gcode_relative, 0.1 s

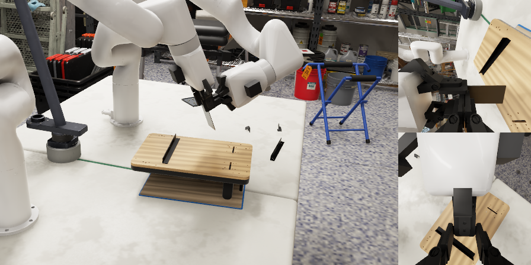R 434 -4 251, 30 27 -92, 66 -75 -1, 38. L 456 14 242, -69 -61 -39, 30 24 -92, 1. Camera 670 -1010 610, -22 89 -40, 96 26 5

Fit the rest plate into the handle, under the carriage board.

T1 G91 G1 X0.0 Y0.0 Z0.0 A0.0 B0.0 C0.0 S0.0
T2 G91 G1 X0.0 Y0.0 Z0.0 A0.0 B0.0 C0.0 S16.1
